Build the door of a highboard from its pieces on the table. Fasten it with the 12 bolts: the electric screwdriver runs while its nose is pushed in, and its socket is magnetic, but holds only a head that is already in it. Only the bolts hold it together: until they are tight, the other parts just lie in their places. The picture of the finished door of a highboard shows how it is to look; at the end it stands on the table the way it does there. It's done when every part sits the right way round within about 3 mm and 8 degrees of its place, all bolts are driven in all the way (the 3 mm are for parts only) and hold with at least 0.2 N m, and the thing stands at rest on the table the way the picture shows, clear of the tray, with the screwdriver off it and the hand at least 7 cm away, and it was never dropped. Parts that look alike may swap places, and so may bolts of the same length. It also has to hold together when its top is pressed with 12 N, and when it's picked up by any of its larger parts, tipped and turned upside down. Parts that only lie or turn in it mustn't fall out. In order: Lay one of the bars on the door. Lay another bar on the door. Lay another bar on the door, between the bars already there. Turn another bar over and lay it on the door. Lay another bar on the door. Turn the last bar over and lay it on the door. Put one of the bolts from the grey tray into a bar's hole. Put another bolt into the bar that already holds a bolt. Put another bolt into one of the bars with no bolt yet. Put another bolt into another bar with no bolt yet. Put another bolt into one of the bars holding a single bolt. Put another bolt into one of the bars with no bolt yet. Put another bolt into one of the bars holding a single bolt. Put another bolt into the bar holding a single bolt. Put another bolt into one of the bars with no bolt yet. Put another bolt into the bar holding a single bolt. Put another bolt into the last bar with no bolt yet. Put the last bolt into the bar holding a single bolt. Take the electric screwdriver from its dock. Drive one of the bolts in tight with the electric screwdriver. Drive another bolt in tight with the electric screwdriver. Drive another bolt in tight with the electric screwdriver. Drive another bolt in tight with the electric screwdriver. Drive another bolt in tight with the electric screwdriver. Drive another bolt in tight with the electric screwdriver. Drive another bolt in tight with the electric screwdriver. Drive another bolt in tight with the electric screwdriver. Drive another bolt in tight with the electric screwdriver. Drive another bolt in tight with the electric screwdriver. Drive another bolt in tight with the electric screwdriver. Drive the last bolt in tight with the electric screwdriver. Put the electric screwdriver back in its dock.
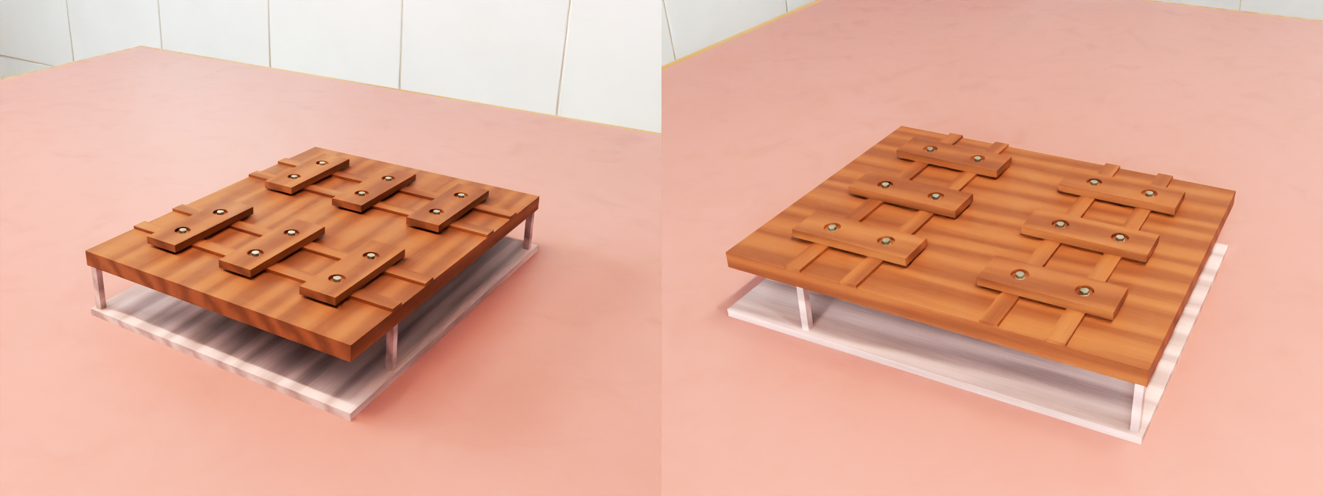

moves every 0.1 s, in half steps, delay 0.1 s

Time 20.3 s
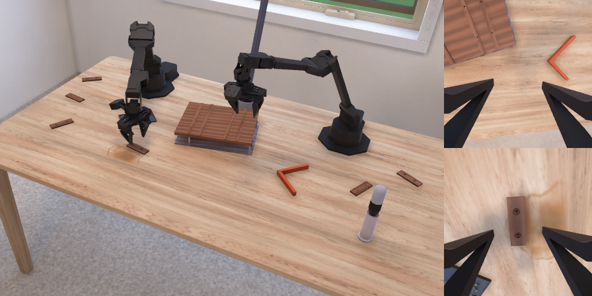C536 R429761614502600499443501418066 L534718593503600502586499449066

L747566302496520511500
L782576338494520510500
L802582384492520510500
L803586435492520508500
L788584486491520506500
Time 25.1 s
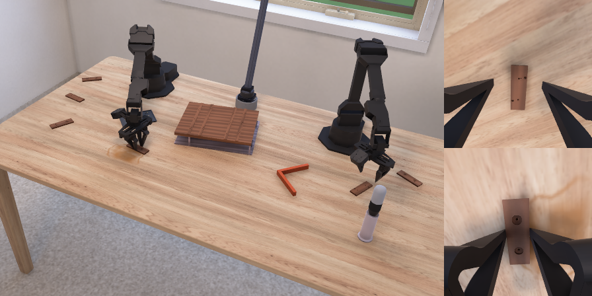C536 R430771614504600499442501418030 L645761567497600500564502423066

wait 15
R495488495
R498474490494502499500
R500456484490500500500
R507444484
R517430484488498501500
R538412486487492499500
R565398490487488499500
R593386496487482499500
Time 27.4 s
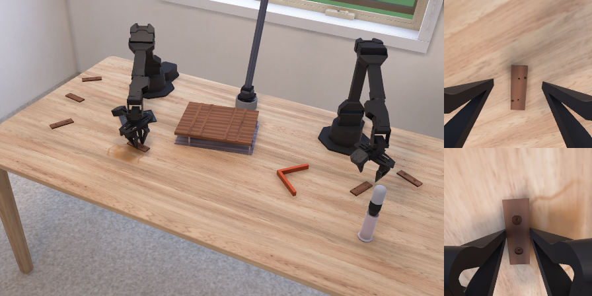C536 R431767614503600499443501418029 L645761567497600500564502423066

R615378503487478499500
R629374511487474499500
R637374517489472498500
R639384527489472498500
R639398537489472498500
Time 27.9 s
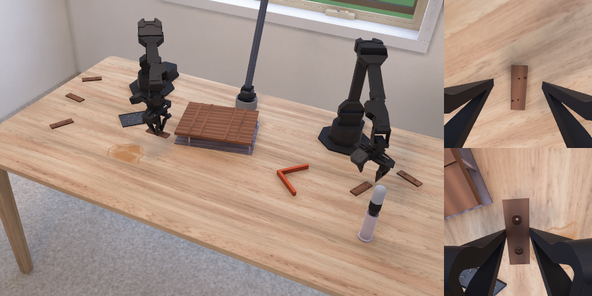C536 R453752618504600500457501410029 L645761567497600500564502423066

R637422548491472498500
R634442552493472497500
R622462553493474497500
R604474547493478495500
R578490536493486497500
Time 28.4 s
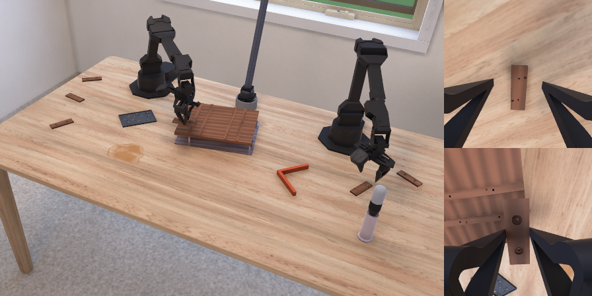C536 R479747628503600501475502403029 L645761567497600500564502423066

R553504525496492499500
R532504514
R518502506
hold
hold
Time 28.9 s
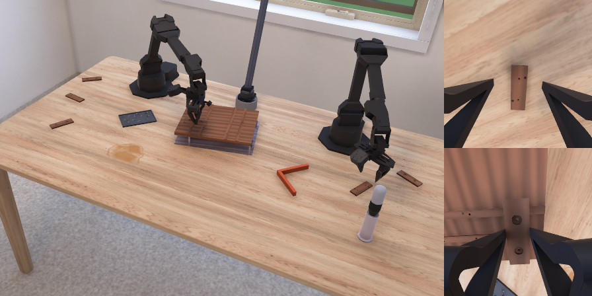C536 R487749632503600500479501402029 L645761567497600500564502423066

hold
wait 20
R504492499
R506496499
R506504501
R509510502
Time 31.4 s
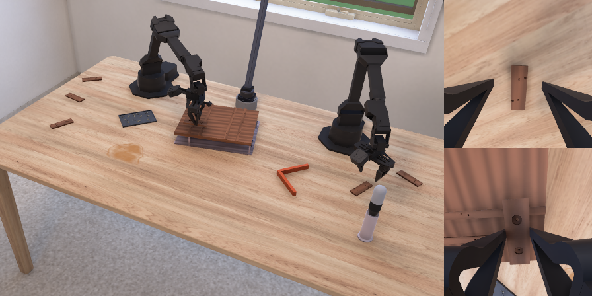C536 R487750632503600500479501402029 L645761568497600500564502423066

R509512504497500497500
R511510506
R511506506
R511500504
hold
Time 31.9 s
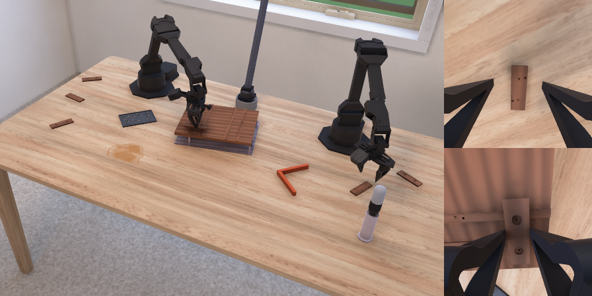C536 R487754633504600500479501402029 L645761568497600500564502423066

hold
R509492502
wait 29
R506492501
R506494501500498498500
R506496501
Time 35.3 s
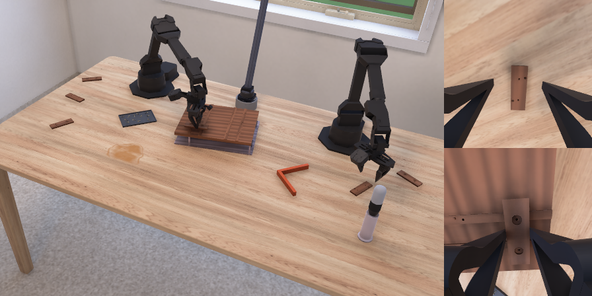C536 R488754633504600500479501402029 L645761568497600500564502423066

R506500501
R506500501
R506502501
R506500501
R506500501
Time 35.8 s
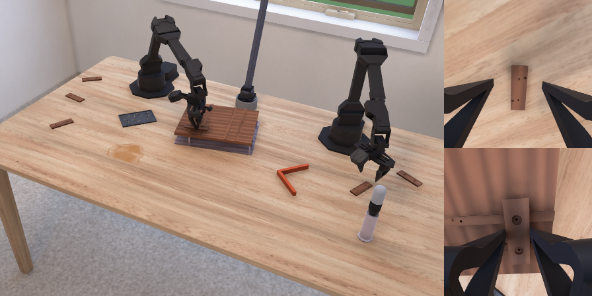C536 R488756633504600501479501402029 L645761568497600500564502423066

hold
hold
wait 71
R506496499498498498515
hold
hold
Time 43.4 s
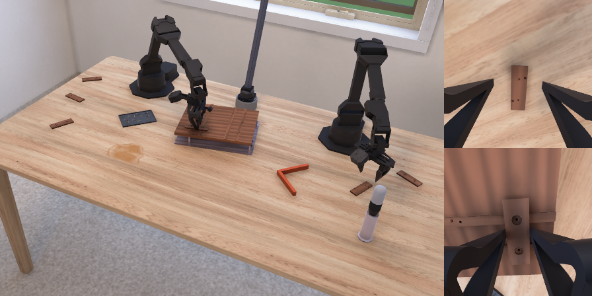C536 R488756633504600500479501402035 L645761568497600499564501423066

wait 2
R505478497495498497500
R507458494493500495500
R504446491
R502436489490502494500
R492428481489508494500
R476424475489514494500
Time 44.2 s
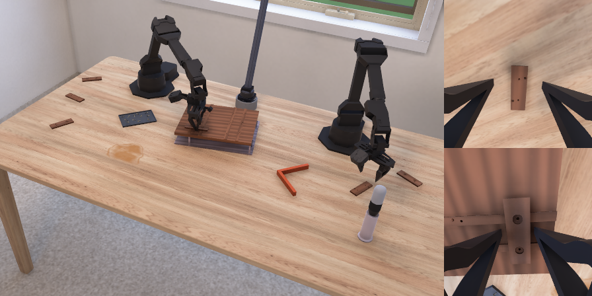C536 R488756633504600501480502402044 L645761568497600499564501423066

R449428464490526494500
R425434455490536494504
R398442447491548496500
R379452443493556495500
R360462443493562497500
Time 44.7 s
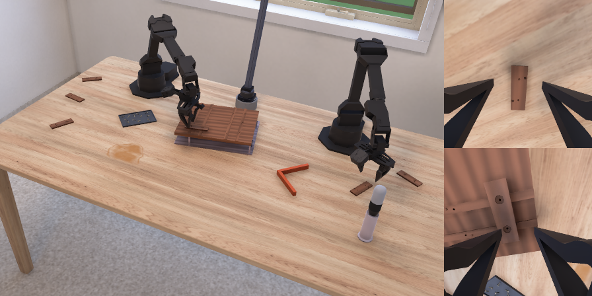C536 R481751630504600501467502406044 L645761568497600499564501423066

R351468447493564497500
R347474454493564497500
R351480463494562499500
R351488473496562499500
R350494480496564499500
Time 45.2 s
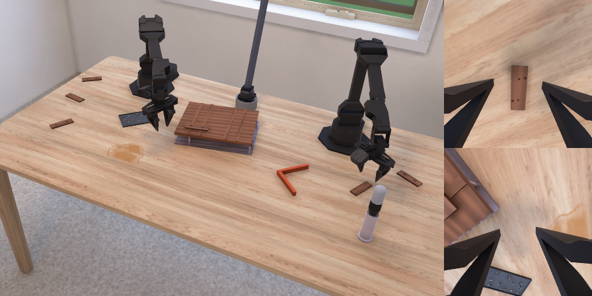C536 R451750620504600500428503430048 L645761568497600499564501423066

R352498487498564500500
R354500495498562500500
R353502504498562500500
R351506512498562500500
R347506521498564500500
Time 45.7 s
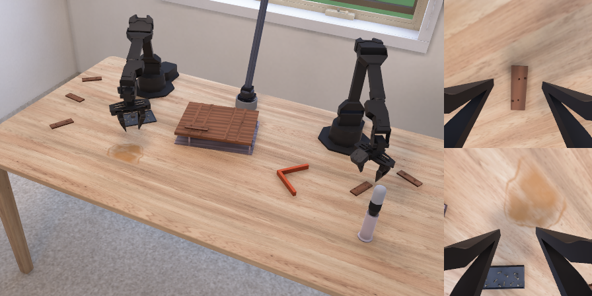C536 R422752618503600498406503466048 L645761568497600499564501423066

R346502528498566500500
R352500533498564500500
R359498537498562500500
R360498543498562500500
R359496549498564500500
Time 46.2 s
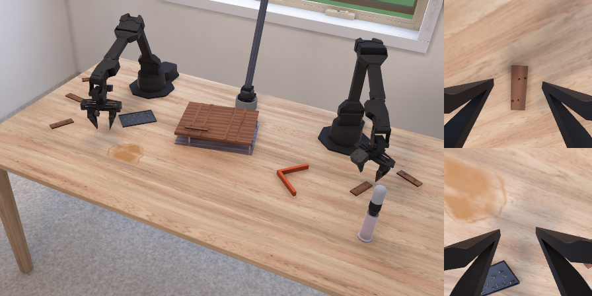C536 R396754623503600497400503506048 L645761568497600499564501423066

R355496558498566500500
R355496567498566500500
R361498574498564500500
R368502578498562500500
R381506581498558500500
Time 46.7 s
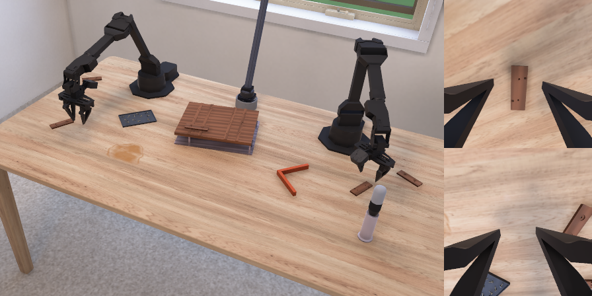C536 R366755635501600497414503552048 L645761568497600499564501423066

R393512583498554500500
R412514573498546500500
R433514558498536500500
R455514537
R474510520
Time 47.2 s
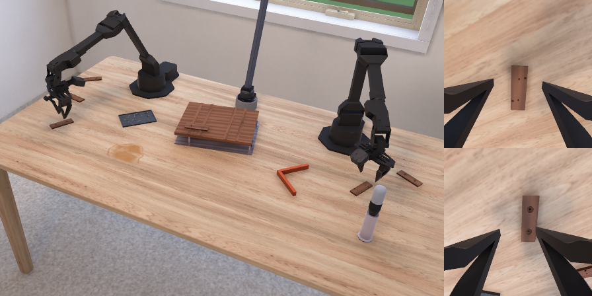C536 R346759650501600496437503578048 L645761568497600499564501423066

R488506509
R493498504498502502500
hold
hold
hold
hold
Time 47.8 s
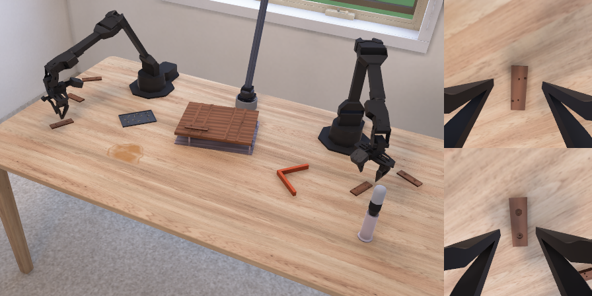C536 R343761653500600496440503580048 L645761568497600499564501423066

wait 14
R494494501498502502495
R495498503498502500500
R495506503
R495516503
R493526504498504500500
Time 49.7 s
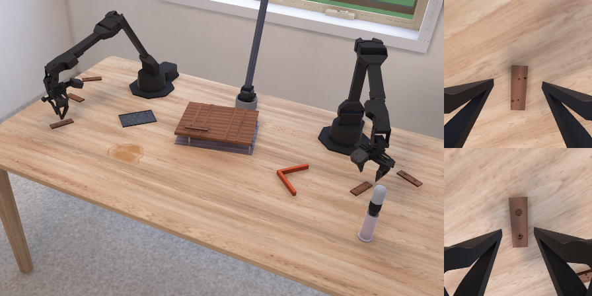C536 R343762653501600496441503580043 L645761568497600499564501423066

R491534504
R491534504
R491528504498504500500
R493518504
R493510504498502500500
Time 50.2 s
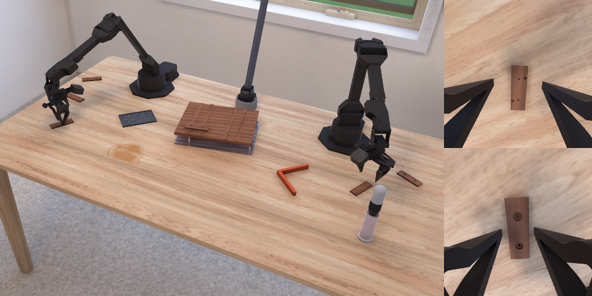C536 R343770653501600496441504581043 L645761568497600499564501423066

hold
R494498501
hold
R494494501498502500460
R494492501498500500460
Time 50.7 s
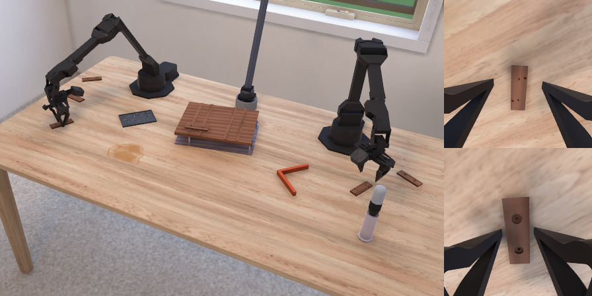C536 R343771653501600496442504581043 L645761568497600499564501423066

R494492501498500500460
R497492497498500500466
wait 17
R499490494
R494474493495500505500
R490458490493500508500
R493446487493498508500
R500440482493494508500
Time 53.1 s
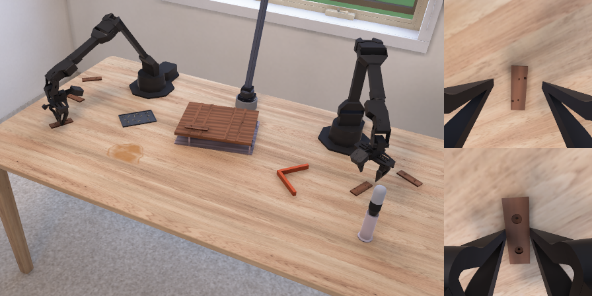C536 R342771654502600496442504582029 L645761568497600499564501423066

R521434475493486508500
R545434463493476506500
R579436442493464506500
R608442425495456505500
R627444417495448505500
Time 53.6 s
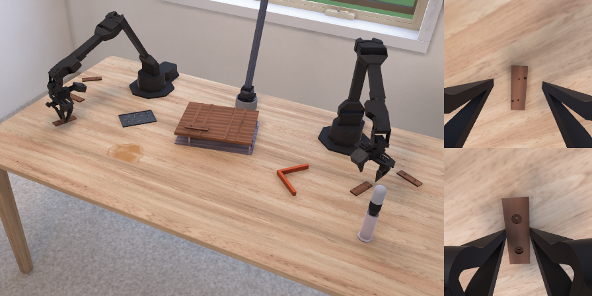C536 R349766650502600497433504574029 L645761568497600499564501423066

R637442417493444506500
R636444427493444506500
R634448438493446506500
R639450451493446504500
R647450460495446503500
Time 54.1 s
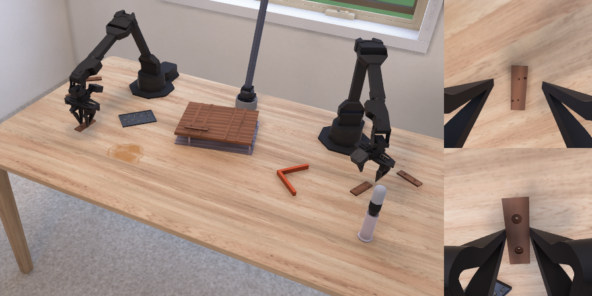C536 R376761636502600497411503545029 L645761568497600499564501423066

R653448468495444503500
R652446475493442504500
R650448483493440504500
R647450488492440502500
R646452493492442502500
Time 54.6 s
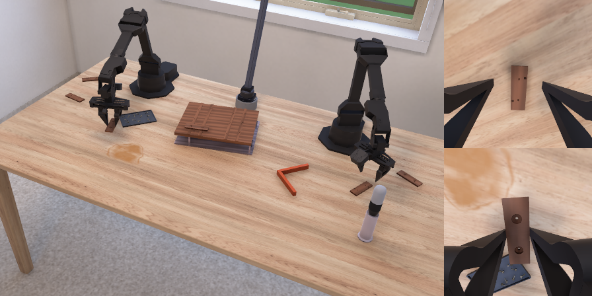C536 R405756631503600498400503508029 L645761568497600499564501423066

R645452497492444502500
R648450504492444502500
R651450514494442499500
R652450528494440499500
R652452540494438499500
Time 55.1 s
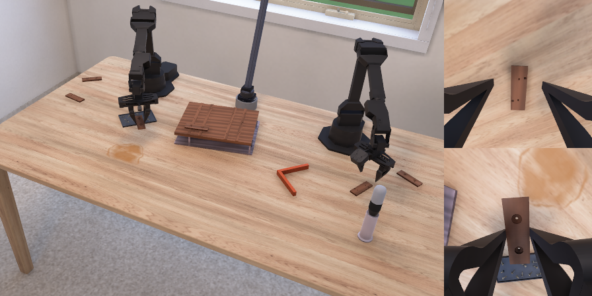C536 R434752632503600498405503469029 L645761568497600499564501423066

R650454551492438500500
R650458559491436498500
R641464563491438498500
R631468565491440498500
R627472573491440498500
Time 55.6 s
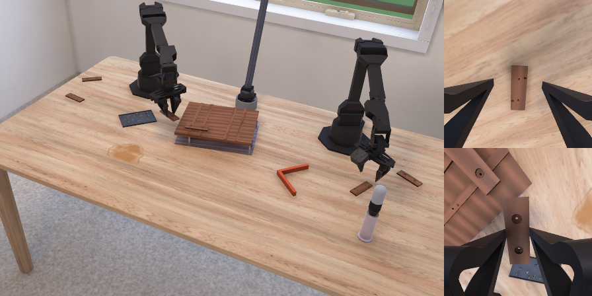C536 R462748643504600499426502433029 L645761568497600499564501423066

R625476583493438497500
R621478592493436497500
R613482596493436497500
R597488589493444497500
R579498579493452497500
